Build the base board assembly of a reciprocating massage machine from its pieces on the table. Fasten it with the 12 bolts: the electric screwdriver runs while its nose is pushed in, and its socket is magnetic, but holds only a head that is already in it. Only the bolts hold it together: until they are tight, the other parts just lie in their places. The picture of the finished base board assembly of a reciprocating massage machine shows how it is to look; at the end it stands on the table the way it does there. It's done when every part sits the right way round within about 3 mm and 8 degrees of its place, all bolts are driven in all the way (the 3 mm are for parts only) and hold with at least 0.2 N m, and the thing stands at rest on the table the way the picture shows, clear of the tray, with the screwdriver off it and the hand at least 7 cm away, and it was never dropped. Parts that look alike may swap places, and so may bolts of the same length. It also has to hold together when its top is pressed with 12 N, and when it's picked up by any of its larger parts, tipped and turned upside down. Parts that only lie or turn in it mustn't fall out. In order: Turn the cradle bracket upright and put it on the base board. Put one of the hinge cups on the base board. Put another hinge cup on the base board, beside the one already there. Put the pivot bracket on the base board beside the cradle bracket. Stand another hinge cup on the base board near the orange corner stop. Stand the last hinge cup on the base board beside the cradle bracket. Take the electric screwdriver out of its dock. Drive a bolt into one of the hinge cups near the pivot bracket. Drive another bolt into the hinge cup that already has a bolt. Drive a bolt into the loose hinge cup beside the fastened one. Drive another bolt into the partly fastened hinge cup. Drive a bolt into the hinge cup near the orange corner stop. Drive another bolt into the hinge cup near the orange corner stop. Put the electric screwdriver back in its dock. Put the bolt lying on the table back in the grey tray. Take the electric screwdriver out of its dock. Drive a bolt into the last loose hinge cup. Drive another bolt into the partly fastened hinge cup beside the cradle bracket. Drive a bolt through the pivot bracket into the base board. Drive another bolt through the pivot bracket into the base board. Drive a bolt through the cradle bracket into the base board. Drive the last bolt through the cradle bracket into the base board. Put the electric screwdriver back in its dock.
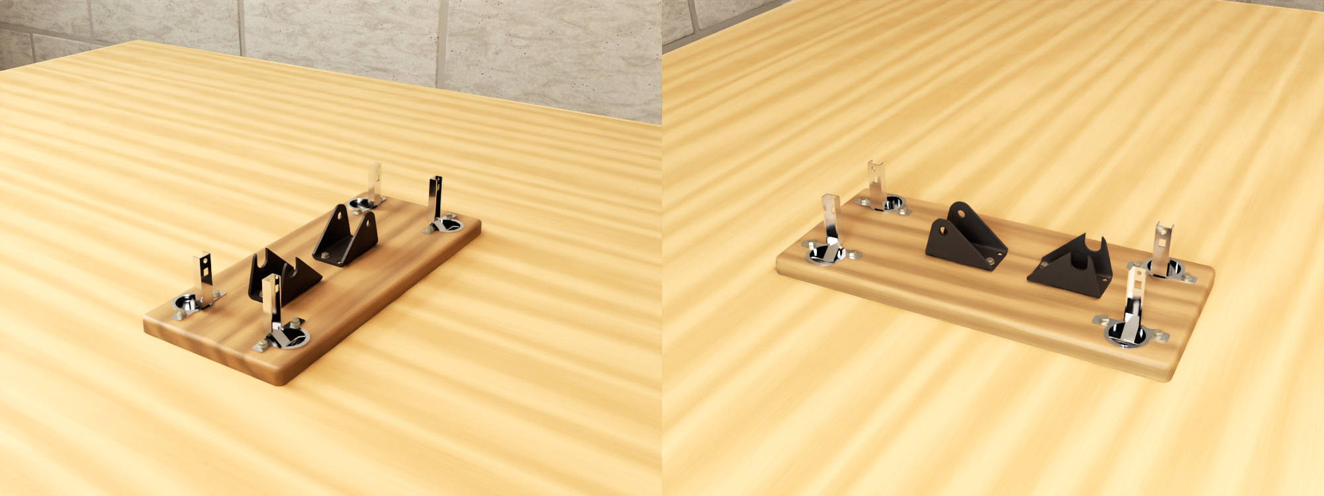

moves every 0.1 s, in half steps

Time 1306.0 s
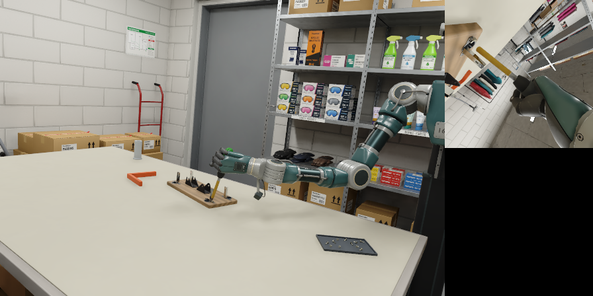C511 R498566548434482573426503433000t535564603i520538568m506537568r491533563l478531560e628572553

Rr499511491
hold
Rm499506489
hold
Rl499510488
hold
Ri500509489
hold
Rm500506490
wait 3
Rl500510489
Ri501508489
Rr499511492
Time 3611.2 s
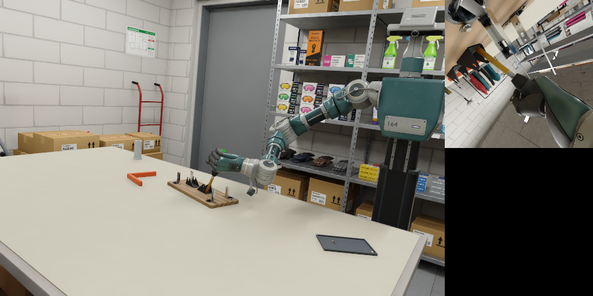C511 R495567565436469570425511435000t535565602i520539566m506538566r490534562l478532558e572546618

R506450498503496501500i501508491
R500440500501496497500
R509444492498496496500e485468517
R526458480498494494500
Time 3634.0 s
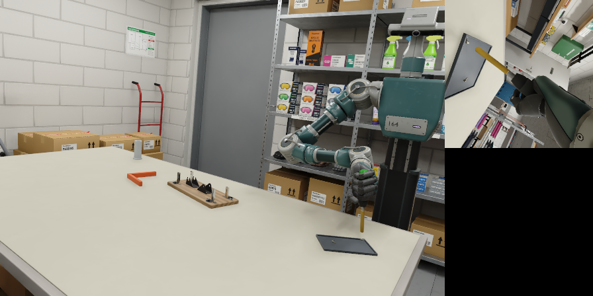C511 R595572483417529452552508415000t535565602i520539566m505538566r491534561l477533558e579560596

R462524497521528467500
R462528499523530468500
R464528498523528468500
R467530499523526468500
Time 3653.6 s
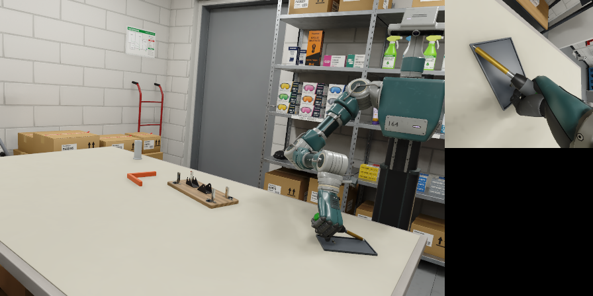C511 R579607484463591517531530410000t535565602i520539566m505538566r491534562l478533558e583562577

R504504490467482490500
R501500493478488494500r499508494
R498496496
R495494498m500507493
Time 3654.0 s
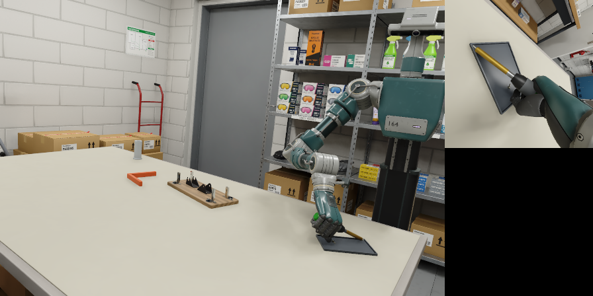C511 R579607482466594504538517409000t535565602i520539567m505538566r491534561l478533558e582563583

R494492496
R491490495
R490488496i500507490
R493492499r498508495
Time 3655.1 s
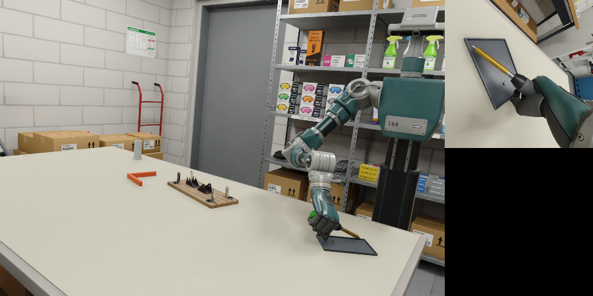C511 R577605481466594503539517409000t535565602i520539566m505538566r490534561l478533558e581561582

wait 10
Rr500509496
hold
Rm500508493
Ri501507490r499508495
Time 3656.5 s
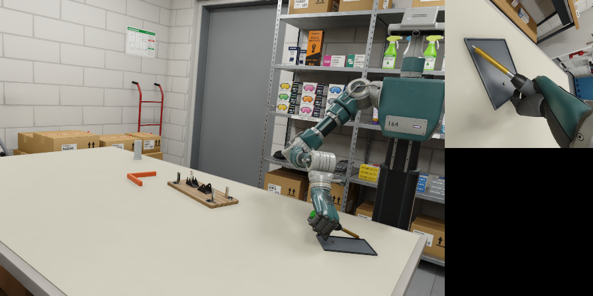C511 R577605481466594503539517409000t535565602i520539566m505538566r491534562l478533558e581561582

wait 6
Rr499507494
hold
hold
Rr498508494
hold
hold
hold
hold
Rr499508495l501508492
hold
hold
hold
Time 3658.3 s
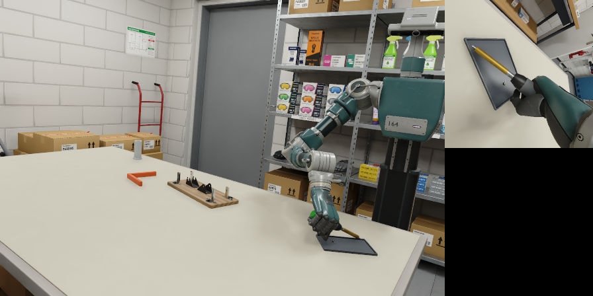C511 R577605481466594503539517409000t535565602i520539566m506538566r490534561l478533558e581561582

Ri500508491m500508494
Rl500507492
hold
hold
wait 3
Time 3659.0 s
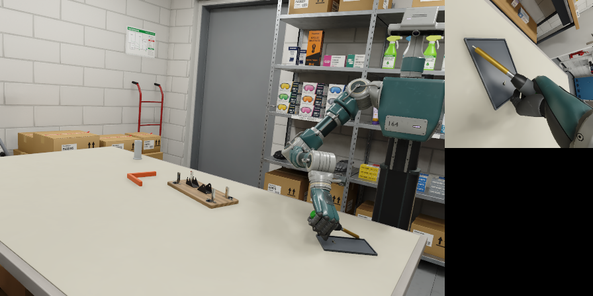C511 R577605481466594503539517409000t535565602i520539567m506538566r491534561l478533558e581561582

Rm500507493
Rr500508495
Ri501507490l500507491
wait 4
Rr498508496
hold
hold
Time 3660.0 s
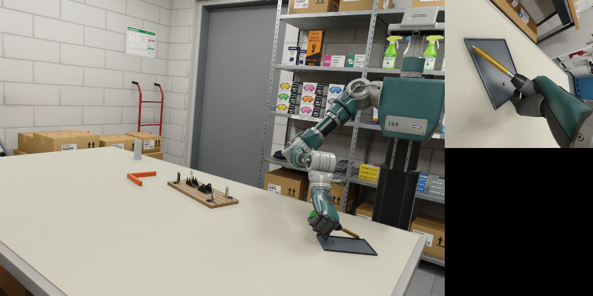C511 R577605481466594503539517409000t535565602i520539566m506538566r490534562l478533558e581561582

hold
hold
Rr499508494
hold
Ri500507490m499507493
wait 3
Rl500507492
Rr500507493
Rm500508494
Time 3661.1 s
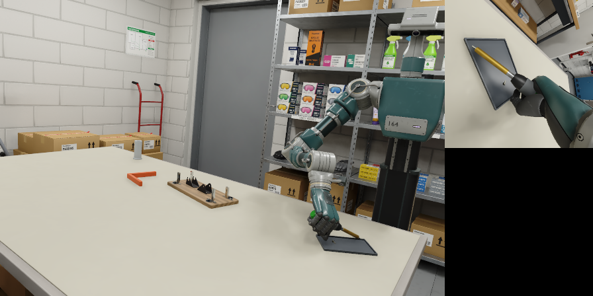C511 R577605481466594503539517409000t535565602i520539566m505538566r491534561l477533558e581561582

hold
hold
Rr499508495
hold
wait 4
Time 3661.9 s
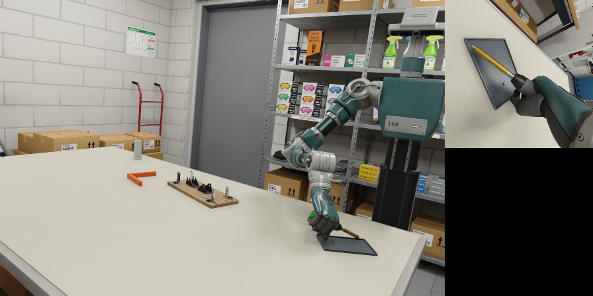C511 R577605481466594503539517409000t535565602i520539566m505538566r491534561l477533558e581561582

hold
hold
Rr498508496
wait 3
Ri501508491
hold
Rr500508494l500507491
hold
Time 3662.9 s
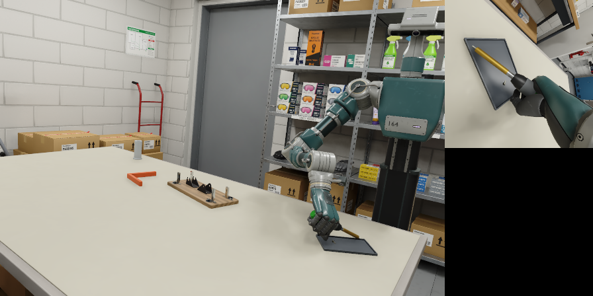C511 R577605481466594503539517409000t535565602i520539566m505538566r491534562l477533558e581561582

hold
hold
hold
Rm500507493
hold
hold
hold
Rr499508494l501507491
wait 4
Ri500507490
hold
Rr498508495l500507492
hold
hold
hold
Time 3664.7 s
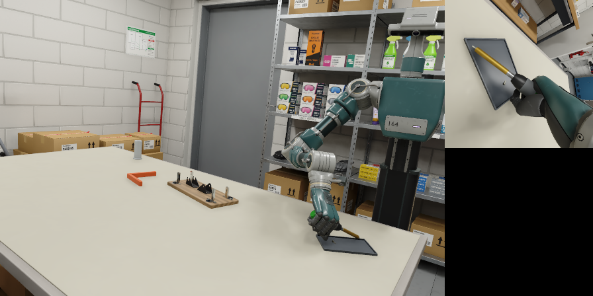C511 R577605481466594503539517409000t535565602i520539566m505538566r490534561l478533558e581561582

Rr499508496
hold
hold
hold
Rm500508494
hold
hold
Rr500508494
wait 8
Rr499508494
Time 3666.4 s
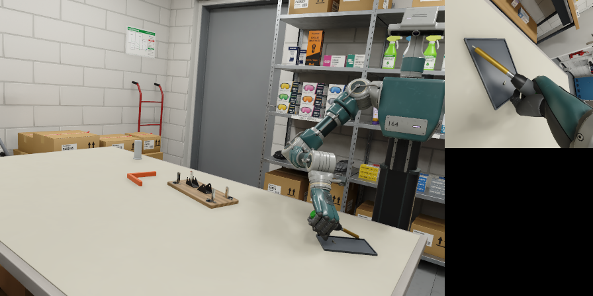C511 R577605481466594503539517409000t535565602i520539566m506538566r491534561l478533558e581561582

hold
Ri501508491
hold
hold
hold
hold
hold
Rm499507493r498508495
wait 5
Rr499508495
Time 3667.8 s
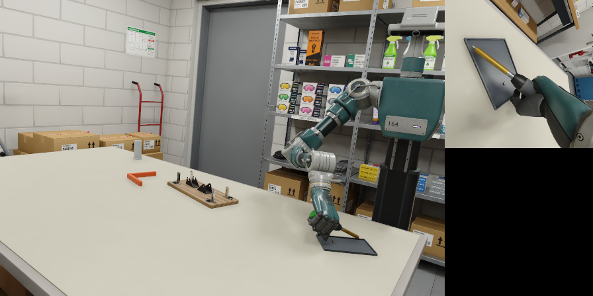C511 R577605481466594503539517409000t535565602i520539566m505538566r490534561l478533558e581561582

hold
Ri501507490
Rm500508493
hold
Rr500508496
hold
Ri500507490
Rr499508495
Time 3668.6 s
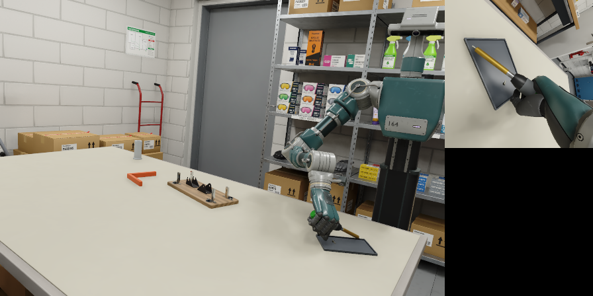C511 R577605481466594503539517409000t535565602i520539566m505538566r491534562l478533558e581561582

hold
hold
hold
Rm500508494
Rl500508492
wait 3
Rr499508494
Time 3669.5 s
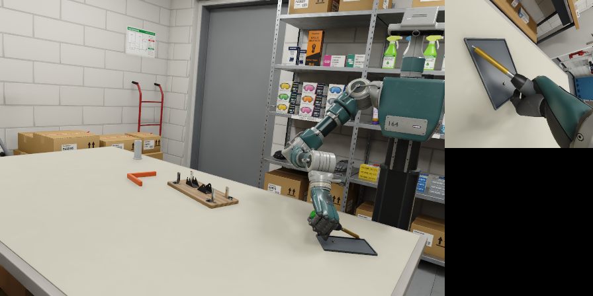C511 R577605481466594503539517409000t535565602i520539566m505538566r491534562l478533558e581561582

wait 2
R503496501
R503488501502502504500r499507494
R500476504506504508500m500507493
R490464513507504512500
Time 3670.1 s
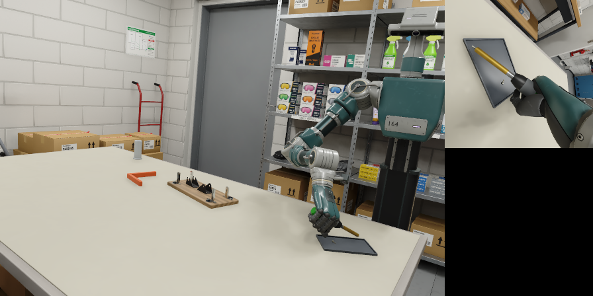C511 R576602482462592506536521409000t535565602i520539566m506538566r491534561l478533558e581561581

R474458526509504516500r499508494
R456462540510506518500i500508491
R442466548510506518500
R436468553510508518500
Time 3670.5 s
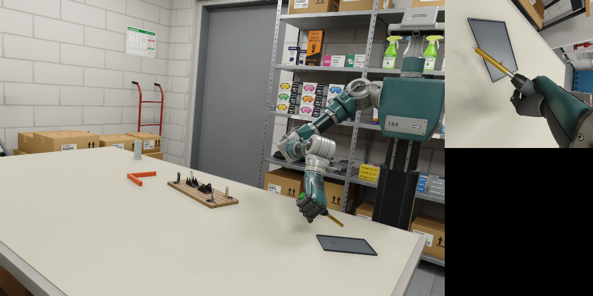C511 R564594491450586514529531410000t535565602i520539566m506538566r491534561l478533558e576556585

R432470555508508518500r499508495
R434470554507508517500
R437470555509508516500
R437470555510508518500i501507490
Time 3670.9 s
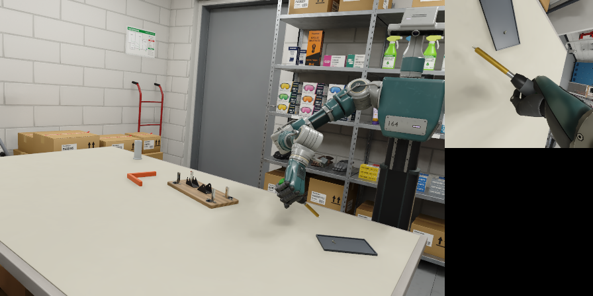C511 R549588504440577522519540410000t535565602i520539566m506538566r491534561l478533558e570551594

R437470557508508518500
R437470557507508517500
R439472556507508517500
R439470556508510518500
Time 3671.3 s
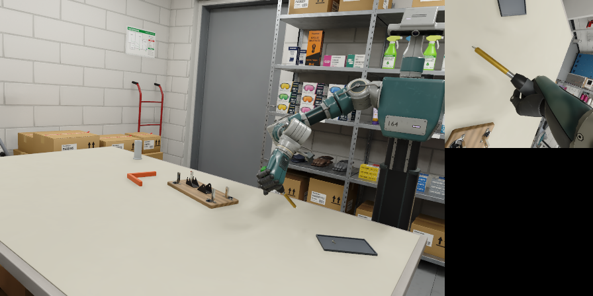C511 R536582515433568529509546412000t535565602i520539566m506538566r491534561l478533558e567544602

R439470556508510518500
R439470556505510517500l500507491
R440470558505510517500r499508496
R442470557505510517500m500508494
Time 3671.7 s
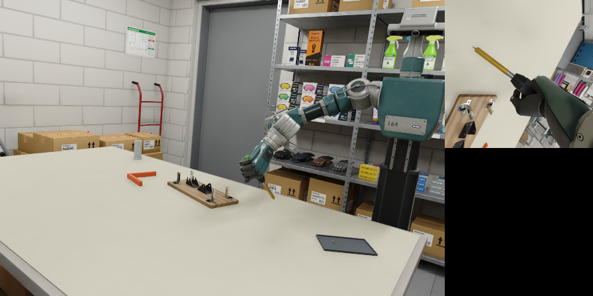C511 R520575530426556538494551414000t535565602i520539566m506538566r491534561l477533558e565538611

R444472557505510517500
R444472557505510517500
R444470557505512517500
R445472556504512516500
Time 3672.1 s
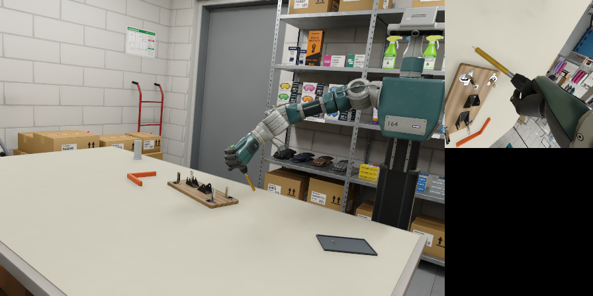C511 R507569542423544546480552417000t535565602i520539566m506538566r491534561l477533558e564532618

R445474556504512516500
R444474557503512516500
R444474557503512516500
R445474556503510518500
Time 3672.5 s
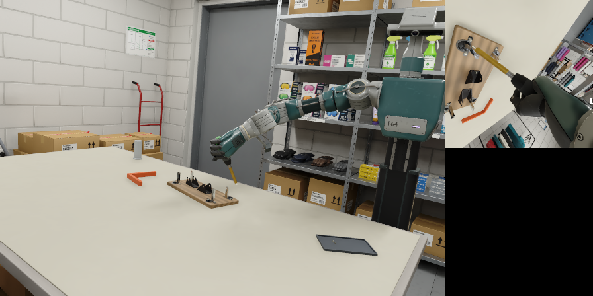C511 R494563555423533554466551421000t535565602i520539566m506538566r491534561l477533558e564527623

R446474558503512518500
R444472558503512516500
R443472559501512517500
R440472564502514519500m499507493
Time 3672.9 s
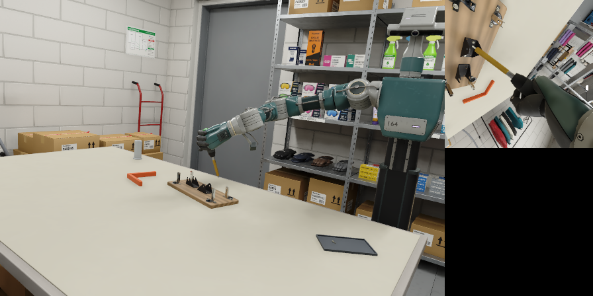C511 R480557568425521562452547426000t535565602i520539566m506538566r491534561l477533558e564523627

R441476566502514519500
R440478564502514519500l501507492
R447484559501514517500
R465500545500512515500
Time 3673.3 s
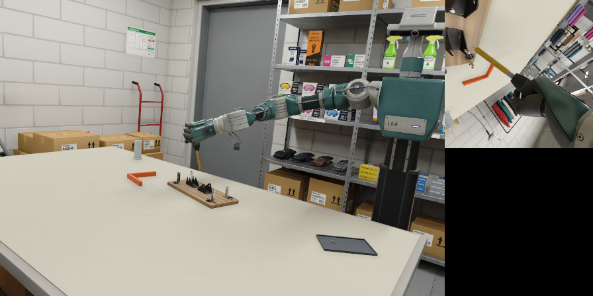C511 R468553582430511571438540432000t535565602i520539566m505538566r491534561l478533558e564521629

R482516529498508512500
R497534512499506509500
R506544504501504506500e501524487
R509550501500504504500
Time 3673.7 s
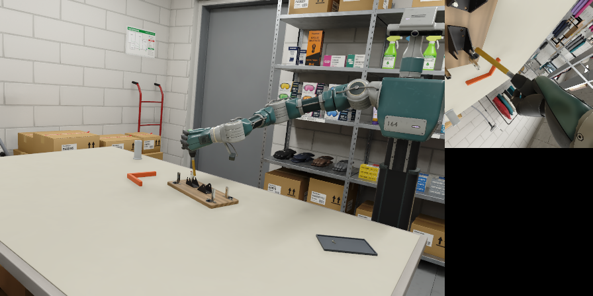C511 R466562585433506574433536435000t535565602i520539566m505538566r491534561l478533558e565525627

R508540503m500508493
R510530502499502503500
R507516501
hold
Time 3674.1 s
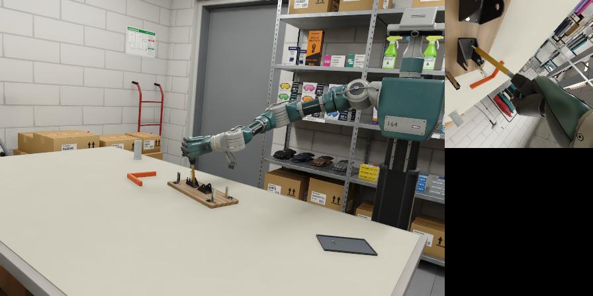C511 R467568586433505574431535436000t535565602i520539566m505538566r491534561l478533558e566529625

hold
hold
Rl500507492
hold
hold
Rr499509496
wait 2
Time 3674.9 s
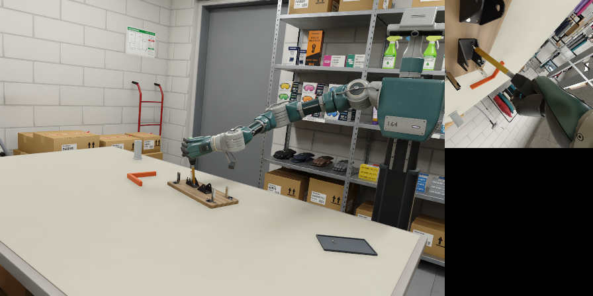C511 R467568586433505574431535436000t535565602i520539566m505538566r491534561l478533558e566529625

hold
hold
Rm500508494r499508495
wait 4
Rl500507491
hold
hold
hold
Rm500507493
Rr499508495
hold
Ri500508491
hold
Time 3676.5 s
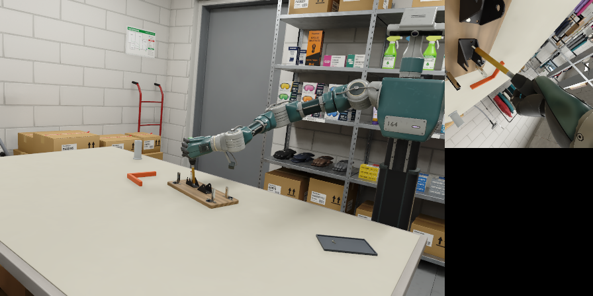C511 R467568586433505574431535436000t535565602i520539566m506538566r491534561l478533558e566529625

hold
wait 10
Ri501507490
hold
hold
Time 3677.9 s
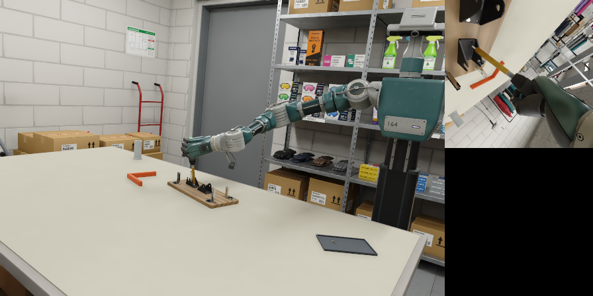C511 R467568586433505574431535436000t535565602i520539566m506538566r490534561l478533558e566529625

hold
hold
hold
Rr498508496
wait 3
Rl500507492
Rr499508495
Rm499508494
hold
Rr500508495
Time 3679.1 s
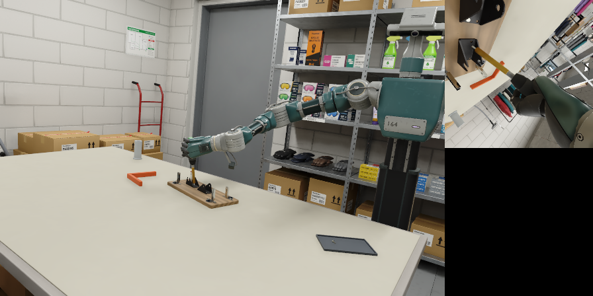C511 R467568586433505574431535436000t535565602i520539566m505538566r490534561l477533558e566529625

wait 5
Rm500508493
hold
hold
hold
Ri500508491l501507491
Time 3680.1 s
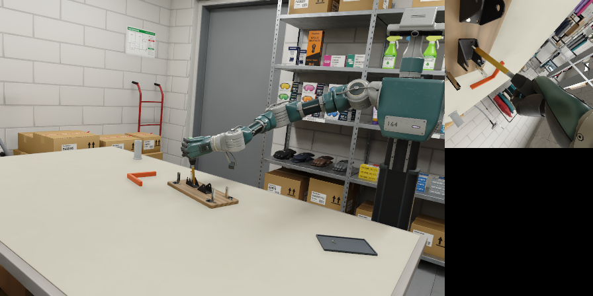C511 R467568586433505574431535436000t535565602i520539566m505538566r491534561l478533558e566529625

hold
hold
Rr498508496
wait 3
Rl500507492
Rm500508493
hold
Rr500508495
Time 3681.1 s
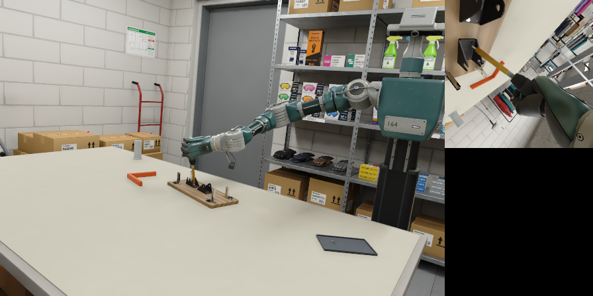C511 R467568586433505574431535436000t535565602i520539566m505538566r490534561l478533558e566529625

Ri501507490
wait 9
Rr498508496
hold
hold
hold
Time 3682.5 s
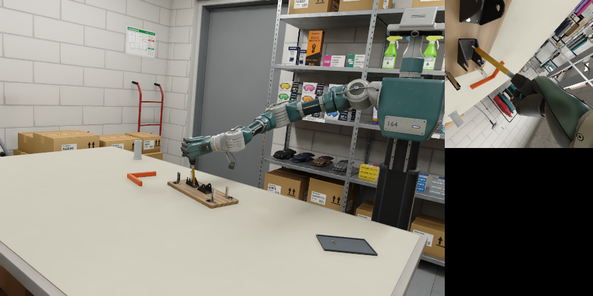C511 R467568586433505574431535436000t535565602i520539566m505538566r490534561l478533558e566529625

hold
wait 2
Rr500508495
hold
hold
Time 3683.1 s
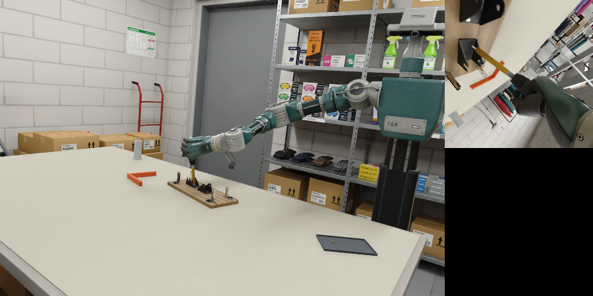C511 R467568586433505574431535436000t535565602i520539566m505538566r491534561l478533558e566529625

hold
Rr499508495
hold
Rr499508495
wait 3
R504500500498502501500
R506504499
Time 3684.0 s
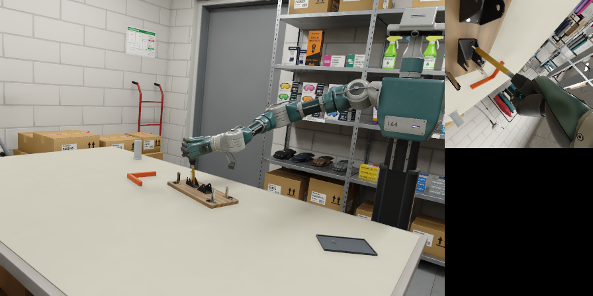C511 R467568586434505575431534436000t535565602i520539566m505538566r491534561l478533558e566530625

R506506498497500499500
R504504498
R504502500
R504500498
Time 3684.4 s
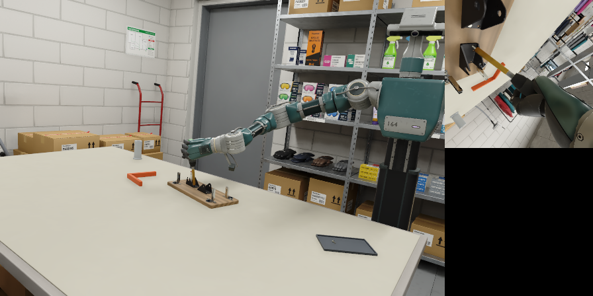C511 R468570585434506575431534436000t535565602i520539566m505538566r491534561l478533558e566531625

hold
R502498499
R502498499498500501500
R504498500496500502500
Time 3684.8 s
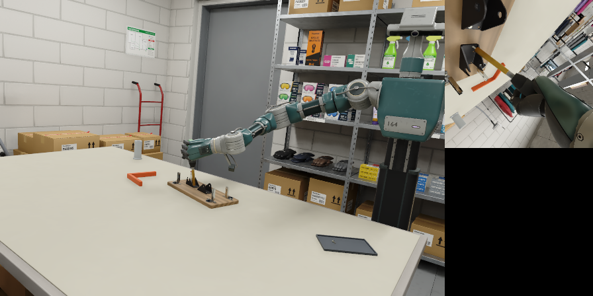C511 R468570585434506575431534436000t535565602i520539566m505538566r491534561l478533558e566531624

R506496504496500502500
R506496504495500504500i500508490
R506496504495500504500
R507496506494500502500r498508496
